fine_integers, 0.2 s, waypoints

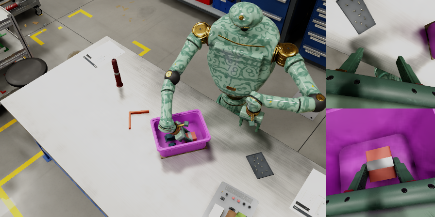R 512 -116 41, -40 49 -77, 76 65 1, 56. L 430 190 217, 0 0 -100, 0 -100 0, 75. Base. Camera 1448 301 1521, -55 -34 -76, -47 88 -6
51180,-11610,4074,-10435,-22683,-3828,5589,42985,18998,21737,-31386,-43,-36,7542,0,0,0

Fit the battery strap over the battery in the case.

51192,-11657,3943,-10428,-22711,-3823,5352,42989,18980,21741,-31384,-40,-40,7542,1,-1,0
